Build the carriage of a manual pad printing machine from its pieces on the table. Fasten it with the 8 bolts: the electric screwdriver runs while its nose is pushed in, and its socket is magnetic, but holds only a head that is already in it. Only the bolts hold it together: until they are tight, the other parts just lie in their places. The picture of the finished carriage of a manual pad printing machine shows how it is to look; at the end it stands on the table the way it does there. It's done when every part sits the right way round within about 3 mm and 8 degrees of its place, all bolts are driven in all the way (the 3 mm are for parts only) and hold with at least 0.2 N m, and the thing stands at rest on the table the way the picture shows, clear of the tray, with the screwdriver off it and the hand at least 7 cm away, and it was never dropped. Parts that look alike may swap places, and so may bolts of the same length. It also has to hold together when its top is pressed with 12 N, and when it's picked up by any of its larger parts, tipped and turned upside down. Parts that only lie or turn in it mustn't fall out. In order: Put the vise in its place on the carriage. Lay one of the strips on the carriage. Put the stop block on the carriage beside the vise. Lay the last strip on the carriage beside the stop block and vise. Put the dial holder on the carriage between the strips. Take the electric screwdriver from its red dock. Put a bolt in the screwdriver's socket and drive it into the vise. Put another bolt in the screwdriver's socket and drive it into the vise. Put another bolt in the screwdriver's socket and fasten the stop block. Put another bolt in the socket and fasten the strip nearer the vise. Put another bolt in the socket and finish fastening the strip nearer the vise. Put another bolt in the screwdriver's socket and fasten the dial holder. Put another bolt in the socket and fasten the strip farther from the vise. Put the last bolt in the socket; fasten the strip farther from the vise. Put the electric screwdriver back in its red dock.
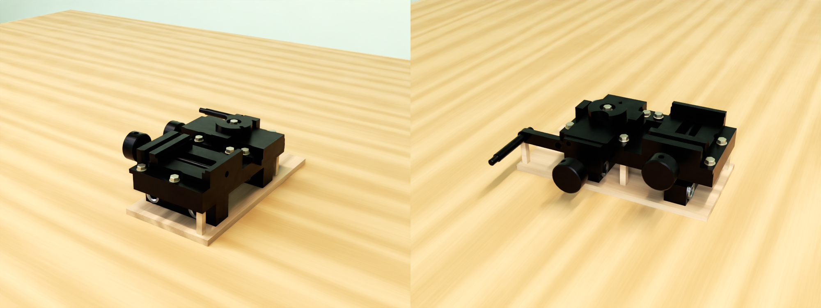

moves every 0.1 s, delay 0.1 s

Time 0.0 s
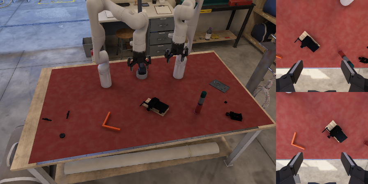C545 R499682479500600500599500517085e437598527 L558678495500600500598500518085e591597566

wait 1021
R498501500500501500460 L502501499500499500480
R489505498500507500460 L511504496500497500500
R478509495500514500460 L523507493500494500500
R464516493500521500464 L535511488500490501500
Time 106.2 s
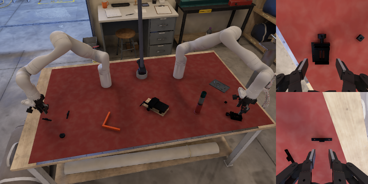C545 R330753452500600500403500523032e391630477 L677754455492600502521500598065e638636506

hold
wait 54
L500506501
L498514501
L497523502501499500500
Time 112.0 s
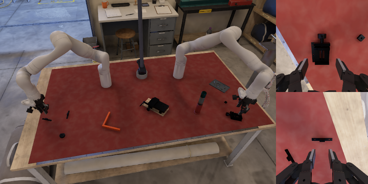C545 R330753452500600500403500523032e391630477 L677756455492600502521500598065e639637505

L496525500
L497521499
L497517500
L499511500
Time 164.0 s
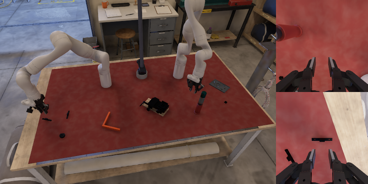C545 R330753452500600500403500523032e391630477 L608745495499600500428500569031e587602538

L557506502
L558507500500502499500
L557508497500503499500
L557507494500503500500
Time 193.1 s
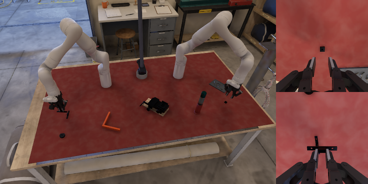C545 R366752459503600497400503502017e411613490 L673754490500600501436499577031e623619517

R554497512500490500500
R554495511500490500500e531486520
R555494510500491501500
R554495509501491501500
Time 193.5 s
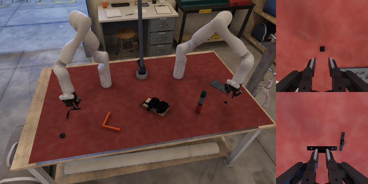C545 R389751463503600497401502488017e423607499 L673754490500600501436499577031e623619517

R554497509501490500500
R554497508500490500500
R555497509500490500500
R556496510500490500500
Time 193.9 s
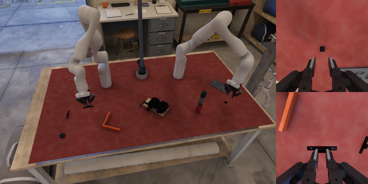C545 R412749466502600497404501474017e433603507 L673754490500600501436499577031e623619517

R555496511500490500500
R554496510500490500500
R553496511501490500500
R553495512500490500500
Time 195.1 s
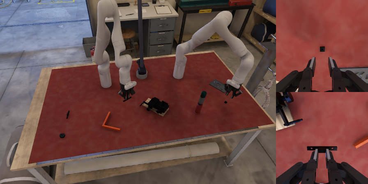C545 R482744480502600499424500435017e457603523 L673754490500600501436499577031e623619516

R554498510501490500500
R555497510500490500500
R553498510500491500500
R550501510500491500500
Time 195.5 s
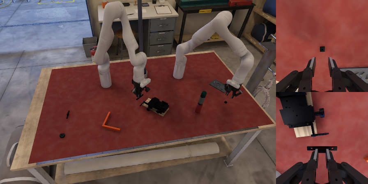C545 R505743484501600500434500425017e468607523 L673754490500600501436499577031e623619516

R539505508500493500500e525511501
R526509505500495499500
R514513502500497499500
R506518501
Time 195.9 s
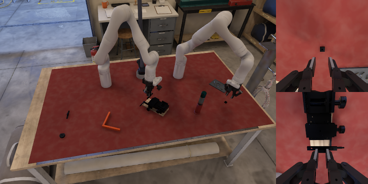C545 R519746487500600500441500419017e477611523 L673754490500600501436499577031e623619517

R502518500
R499515500
R500509500
hold
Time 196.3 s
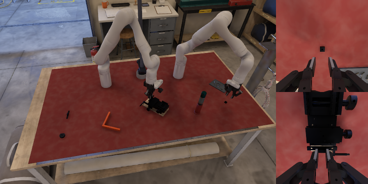C545 R521753488501600500441500419017e480614520 L673754490500600501436499577031e623619516

hold
hold
hold
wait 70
R500501499501500501500
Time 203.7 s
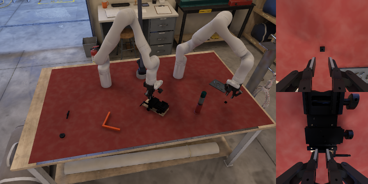C545 R521753488501600500441500419017e480614520 L673754490500600501436499577031e623619516

R499503499
R499504500
R500504500
R501504500
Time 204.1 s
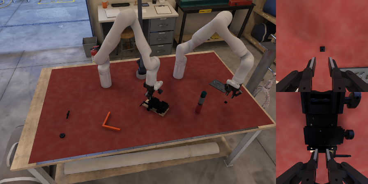C545 R520755487500600501441501419017e481615519 L673754490500600501436499577031e623619516

R500505500
R500504500
R500504500
R501503500
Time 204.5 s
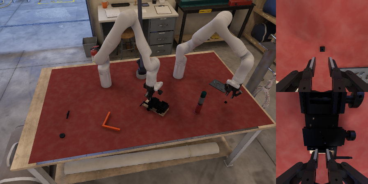C545 R521757487500600501441501419017e482616519 L673754490500600501436499577031e623619516

R500503500
hold
R500502500
R500502500
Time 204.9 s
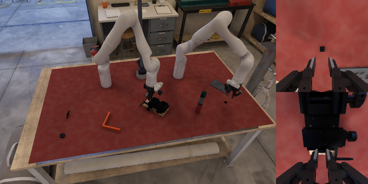C545 R521758487500600501441501419017e483616518 L673754490500600501436499577031e623619516

R500503500
R500503500
R500500500
hold
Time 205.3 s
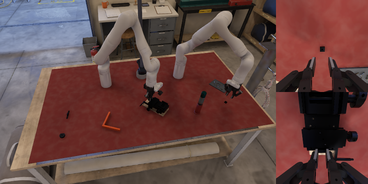C545 R521758487500600501441501419016e483616518 L673754490500600501436499577031e623619516

hold
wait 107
R500500500500500500515
R500500500500500500507
hold
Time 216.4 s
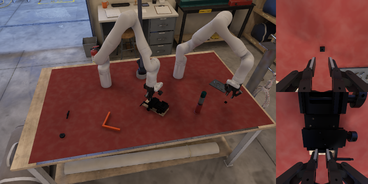C545 R521758487500600501441501419033e483616518 L673754490500600501436499577031e623619516

hold
hold
R500496500
R500490500
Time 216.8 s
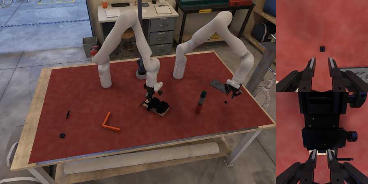C545 R521757487500600501441501419024e483616518 L673754490500600501436499577031e623619516

R501480500
R500473500500501499507
R496468494501504492500
R490469487503507486500
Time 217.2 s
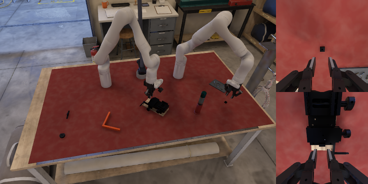C545 R520747487505600501440504420031e474611521 L673754490500600501436499577031e623619516

R487474483505509483500
R489480486505508484500
R489484487505507485500
R490485487505507486500
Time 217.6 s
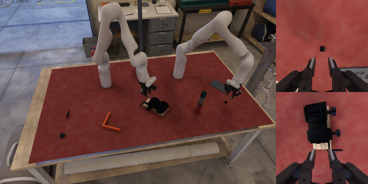C545 R515737481527596505434523428031e456604517 L673754490500600501436499577031e623619516

R490485487505507486500
R491485489506506486500
R489484488506506486500
R489482486507507485500
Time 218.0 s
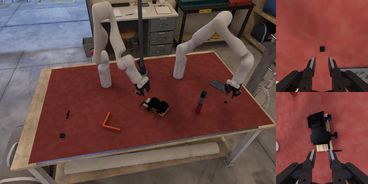C545 R511731476546588508434541437031e444603513 L673754490500600501436499577031e623619516

R488482486508507484500
R488483486509507484500
R488481484510507482500
R486478482511507480500
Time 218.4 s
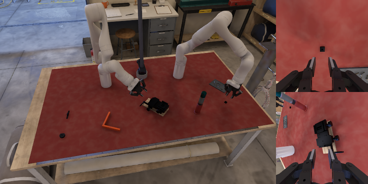C545 R506723470566574512440562449031e435603508 L673754490500600501436499577031e623619516

R485476480513507478500
R485474480514507477500e480517461
R484474479515506477500
R483472478516505476500
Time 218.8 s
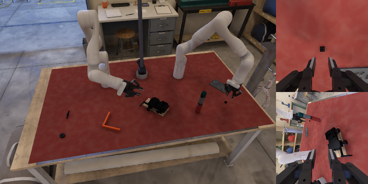C545 R500711461587547515459585468031e427609494 L673754490500600501436499577031e623619516

R481471477518504475500
R480469476519503474500
R482473478517502477500
R485478483514501481500
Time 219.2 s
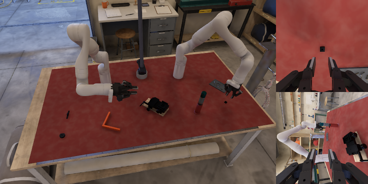C545 R492699452598512517489599492031e414621478 L673754490500600501436499577031e623619516

R491487491509500488500
R496495496504500494500
hold
hold
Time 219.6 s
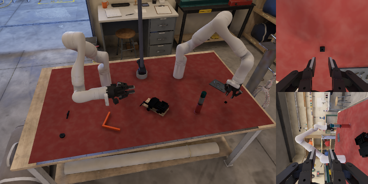C545 R489695449599500517500600499031e411626473 L673754490500600501436499577031e623619516

hold
hold
hold
hold
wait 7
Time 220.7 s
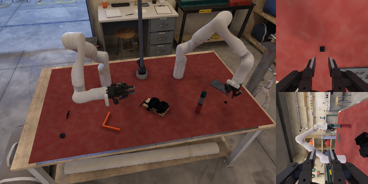C545 R489695449599500517500600500031e411626473 L673754490500600501436499577031e623619517

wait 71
L500505500
L499515499
L497525499
L497530499
L498528500
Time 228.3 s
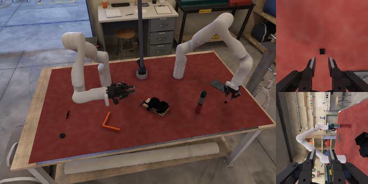C545 R489695449599500517500600500031e411626473 L672761489500600501436499577031e627623513

L499520500
L500510500
L500505500
L500503500
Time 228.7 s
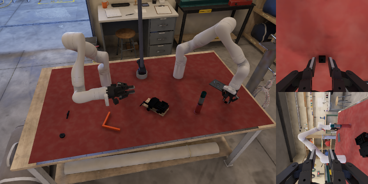C545 R489695449599500517500600500031e411626473 L672769489500600501436499577031e629626511

L501502500
hold
hold
hold
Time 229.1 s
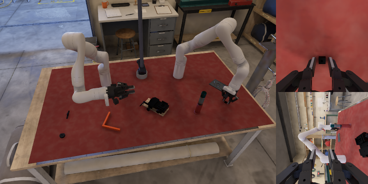C545 R489695449599500517500600500031e411626473 L672770489500600501436499577031e630626511

L500500500500500500469
hold
hold
hold
hold
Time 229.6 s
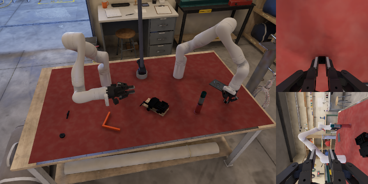C545 R489695449599500517500600500031e411626473 L672770489500600501436499577016e630626511

hold
L500496499
L499488499
L500480499
L500478500
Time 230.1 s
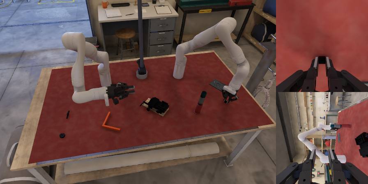C545 R489695449599500517500600500031e411626473 L672766489500600501436499577016e628624513

L499483500
L500491499
L500498500
hold
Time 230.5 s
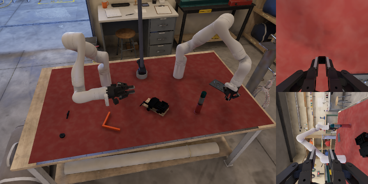C545 R489695449599500517500600500031e411626473 L672760489500600501436499577016e626622514

hold
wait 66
L499498500e497499499
L495489500499500501500
L487479500499501504500
